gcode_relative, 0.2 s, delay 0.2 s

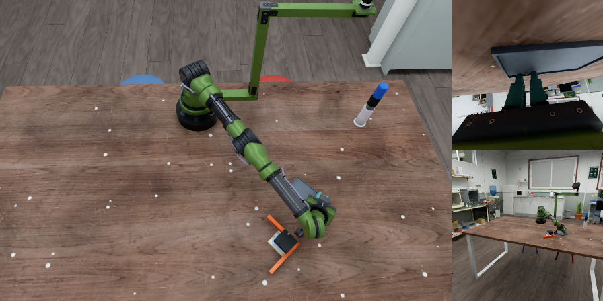R 388 422 22, -63 43 -64, -56 -83 0, 14. Camera 773 56 1013, -51 4 -86, 4 100 2

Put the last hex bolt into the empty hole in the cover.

G91 G1 X0.0 Y0.1 Z-0.5 A0.0 B0.0 C0.0 S10.0
